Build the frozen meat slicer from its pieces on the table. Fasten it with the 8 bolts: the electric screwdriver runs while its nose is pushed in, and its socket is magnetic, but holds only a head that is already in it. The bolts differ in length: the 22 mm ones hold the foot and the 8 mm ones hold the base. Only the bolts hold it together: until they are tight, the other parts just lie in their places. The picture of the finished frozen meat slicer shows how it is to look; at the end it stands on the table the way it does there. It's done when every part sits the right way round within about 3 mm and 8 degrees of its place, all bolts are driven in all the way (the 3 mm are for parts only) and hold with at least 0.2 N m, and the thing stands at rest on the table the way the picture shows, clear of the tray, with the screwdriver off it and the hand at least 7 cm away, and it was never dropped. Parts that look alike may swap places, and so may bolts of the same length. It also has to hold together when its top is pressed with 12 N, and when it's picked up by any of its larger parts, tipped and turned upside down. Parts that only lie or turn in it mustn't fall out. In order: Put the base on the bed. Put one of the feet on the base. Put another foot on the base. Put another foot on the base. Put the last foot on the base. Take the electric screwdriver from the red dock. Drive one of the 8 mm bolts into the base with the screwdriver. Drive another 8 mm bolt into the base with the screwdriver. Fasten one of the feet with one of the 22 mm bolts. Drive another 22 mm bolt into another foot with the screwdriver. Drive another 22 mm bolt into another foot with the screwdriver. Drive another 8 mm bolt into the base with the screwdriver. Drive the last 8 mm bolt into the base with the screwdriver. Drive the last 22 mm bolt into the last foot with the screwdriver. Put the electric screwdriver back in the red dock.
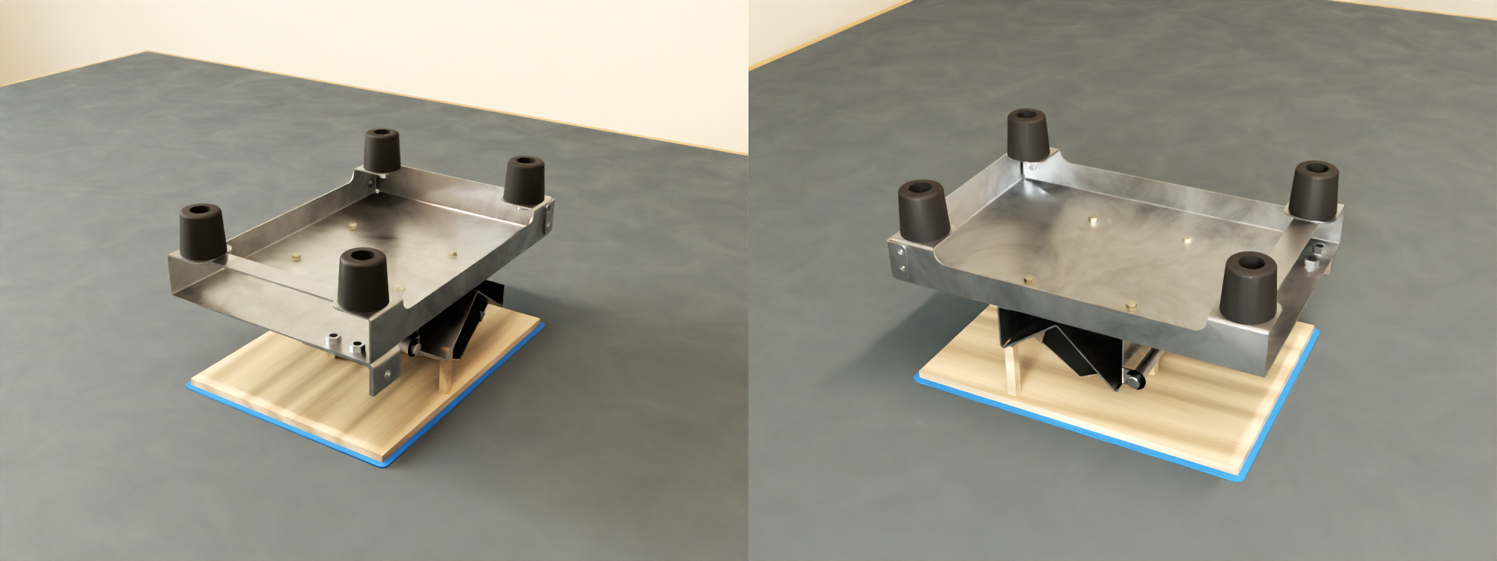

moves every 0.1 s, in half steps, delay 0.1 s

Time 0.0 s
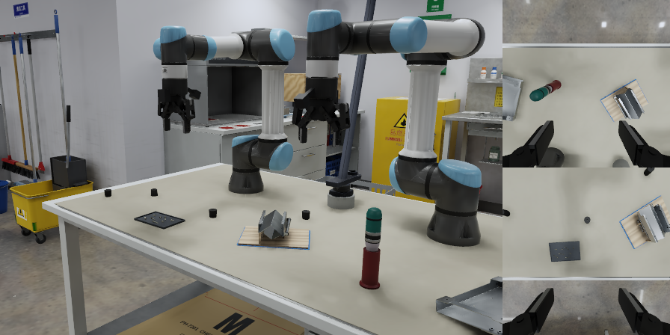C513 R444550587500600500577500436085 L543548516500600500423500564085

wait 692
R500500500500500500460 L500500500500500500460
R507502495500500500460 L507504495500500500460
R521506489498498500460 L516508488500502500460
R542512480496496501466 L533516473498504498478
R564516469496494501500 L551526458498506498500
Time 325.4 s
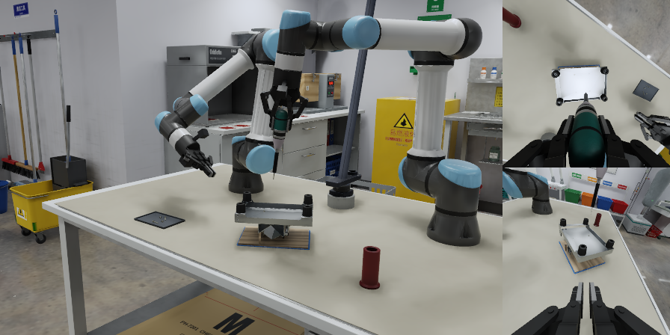C513 R466587608564553444447478418008 L527543558491599510402489517035

R475504508492466517500 L574544455486500488500
R475506506492466517500 L559550463488500490500
R474508504493468519500 L542546472491500491500
R474508502495468519500 L524532484493500495500
R474508500494466517500 L513518492
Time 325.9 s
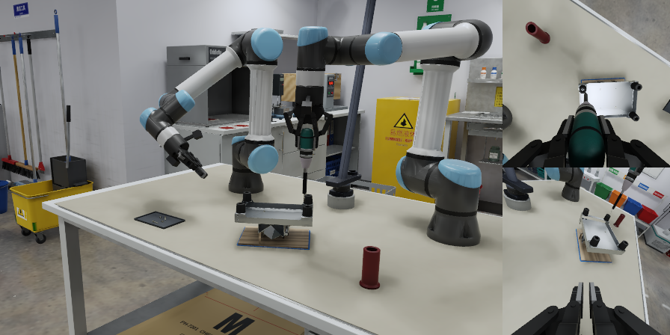C513 R459589609569561461479465409008 L541555549498600501402498518035

R474510500492468517500
R476512501492468517500 L500500500500500498500
R474514502493468519500
R476514499493468519500
R475514497493468519500
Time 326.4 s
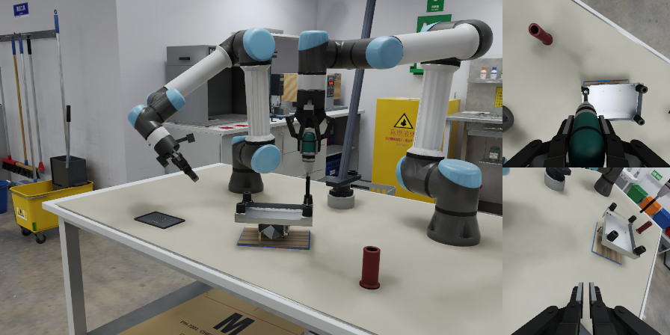C513 R452592609567570477514458410008 L541556549499600500402499518035

R475516497492468517500
R475516495492468517500
R477516495493470519500
R477516495493470519500
R479518495493468519500
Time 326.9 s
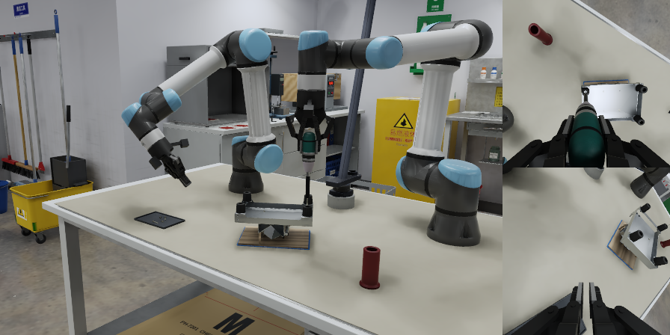C513 R446597608559580490546456423008 L541556549499600500402499518035

R479518495493468519500
R479518495493468519500
R479520497492468517500
R481520495492468517500
R481520495491468520500
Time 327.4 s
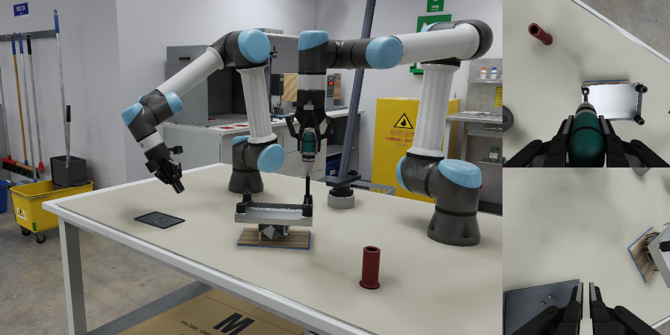C513 R440602607547588501574461444008 L541556549499600500402499518035

R479520495491468520500
R481520495493470519500
R483522496493470519500
R483524496493468519500
R485524496493468519500
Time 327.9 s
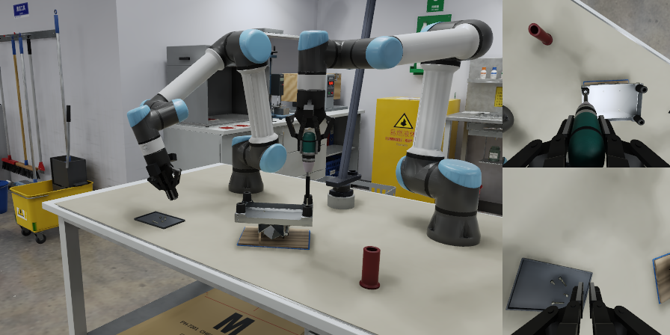C513 R435608605530595505592472472008 L541556549499600500402499518035

R485524496491468520500
R485522496491468520500
R487524496493468519500
R487524496493468519500
R488526500491470520500
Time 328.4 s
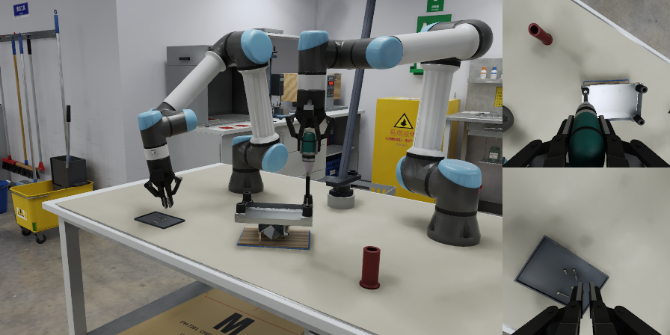C513 R431615604512599504599488504008 L541556549499600500402499518035

R490526499490472518500
R494526499494476515500
R496522499495484511500
R498516500497492507500
R500508500
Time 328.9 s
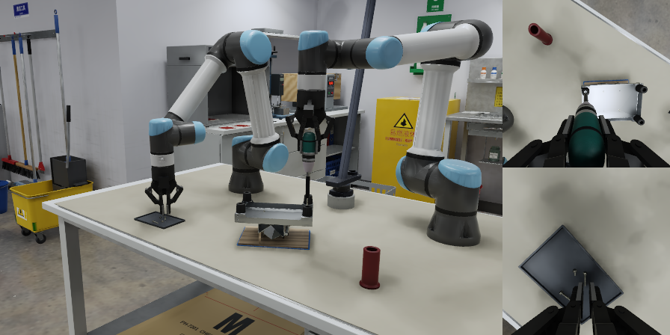C513 R429621604501600500597499522008 L541556549499600500402499518035

R502504500
hold
hold
hold
hold
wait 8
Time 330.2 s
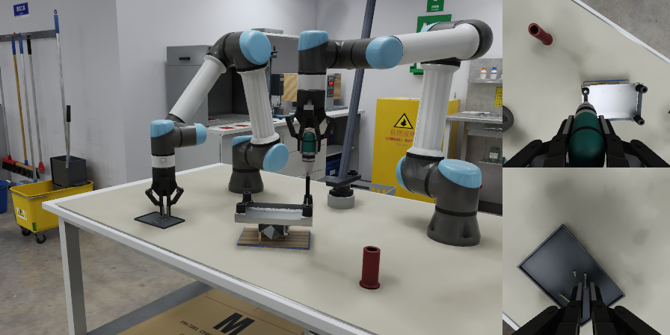C513 R429621604500600500597500522008 L541556549499600500402499518035

hold
hold
hold
hold
hold
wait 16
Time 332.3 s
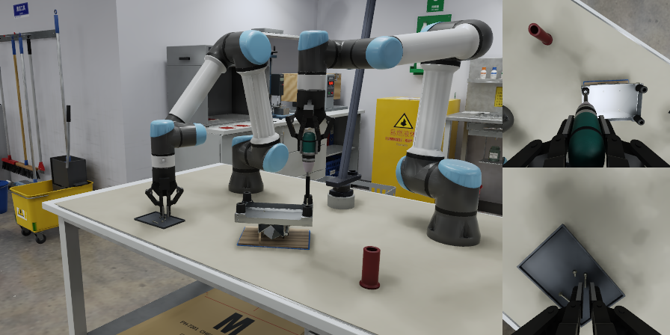C513 R429621604500600500597500522008 L541556549499600500402499518035

hold
hold
hold
hold
hold
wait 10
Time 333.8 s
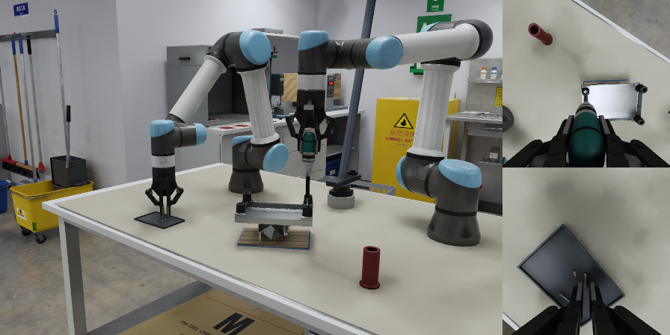C513 R429621604500600500597500522008 L541556549499600500402499518035

hold
hold
hold
hold
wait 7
R498502500 L500502500
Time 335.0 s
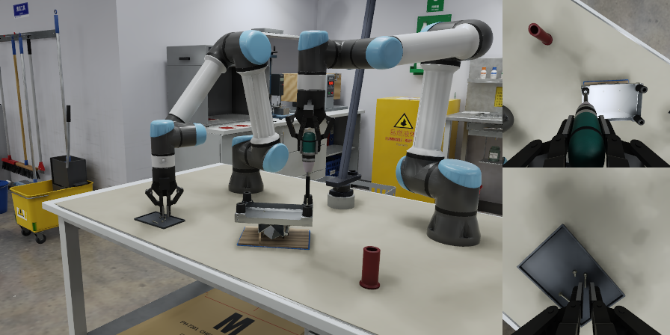C513 R429621604500600500597500522008 L541556549499600500402499518035

R498508500500504500500 L502508500
R498510500500506500500 L502512502
R498510500 L500510502
R498508500 L500508500
R500506500 L500504500
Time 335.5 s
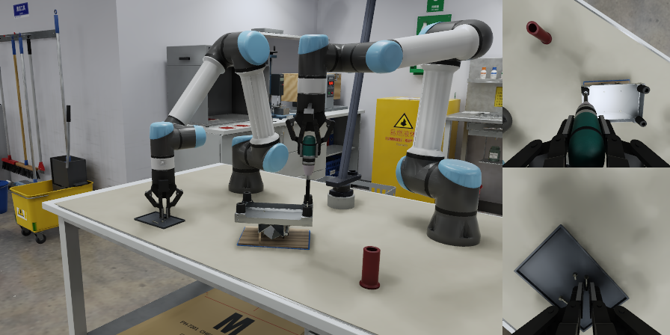C513 R429623604500600500598500520008 L541559549499600500402499518035

R500504500 L500502500
hold
R500502500 L500502500
R500504500 L500502500
L500502500
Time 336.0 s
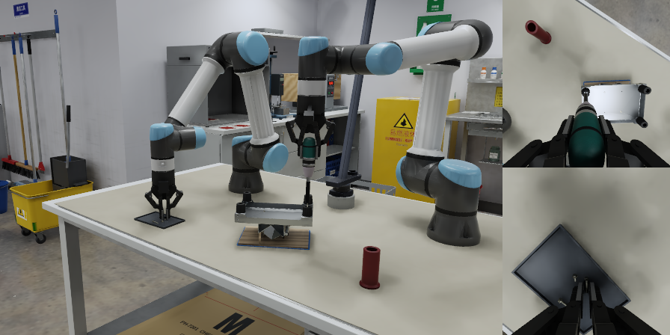C513 R429624604500600499598500520008 L541560549499600500402499518035

L500504500
hold
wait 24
L500494500
L500484502
hold
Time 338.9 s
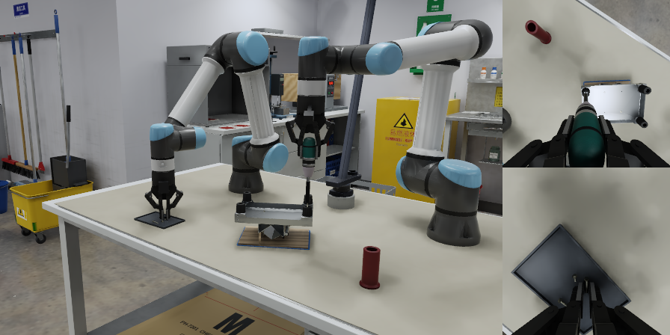C513 R429624604500600500598500520008 L541559549499600500402499518035

L500498500
L500506500
L500506500
hold
L500502500
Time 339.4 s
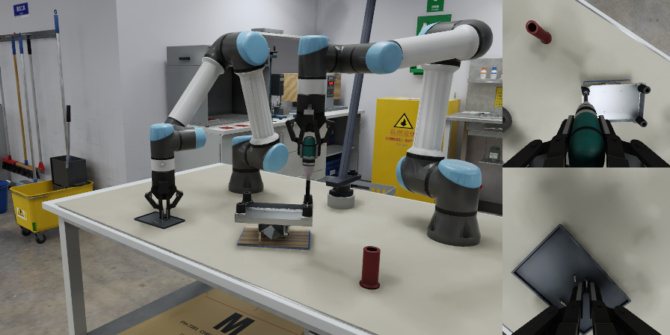C513 R429624604500600500598500520008 L541559549499600500402499518035

hold
L500502500
L500502500
L500502500
L500502500
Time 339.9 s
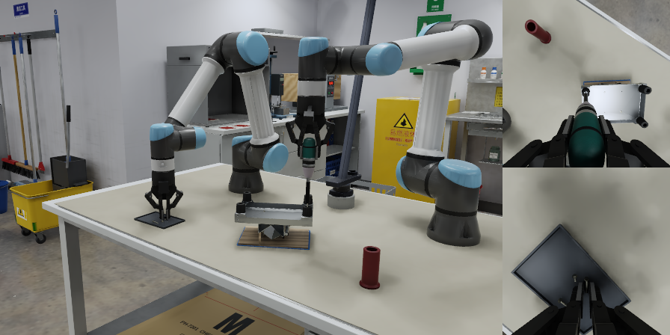C513 R429624604500600500598500520008 L541560549499600500402499518035

hold
hold
hold
hold
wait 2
R500502500500500500495
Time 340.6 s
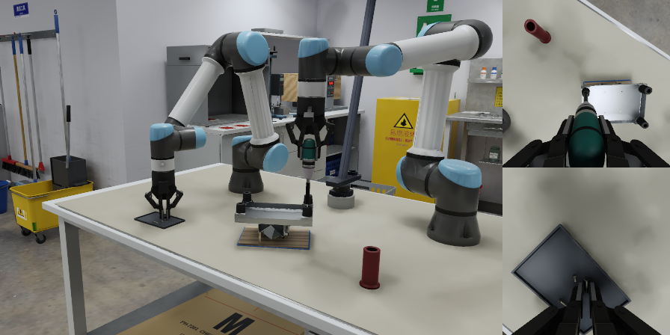C513 R429624604500600500598500520008 L541561549499600500402499518035

L500502498
R500502500500500500494 L500506498
L500508498
L500508500
R500498500 L500506500
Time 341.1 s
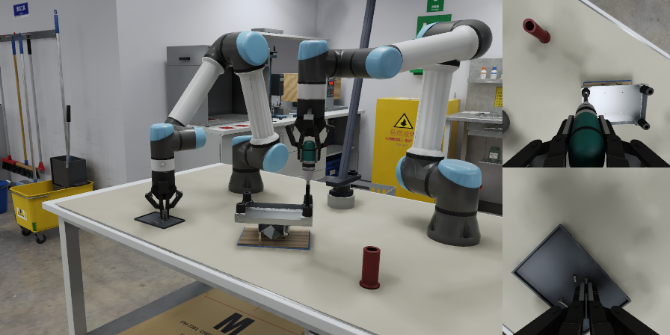C513 R429624604500600500598500520002 L541563549499600500402499518035

R502492500502500500500 L498504500
R504480499504504497500 L500502500
R506470499505510495500 L500502500
R508466499511518492500 L502502500
R512466498516522488500
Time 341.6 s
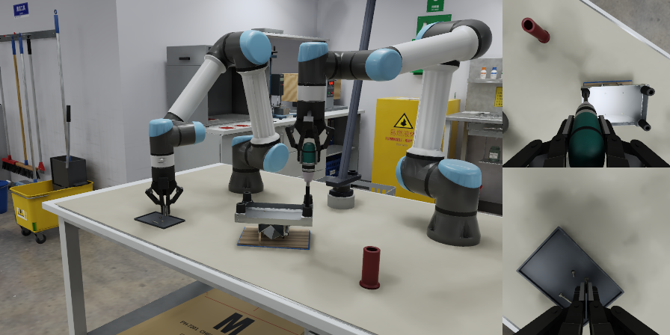C513 R430619604503600504599496513002 L541563549499600500402499518035

R516466498518526485500 L502502498
R520468497518530485500 L500502498
R524470497520530485500 L498502498
R526472496520530485500 L498502500
R528472496520530483500 L498502502
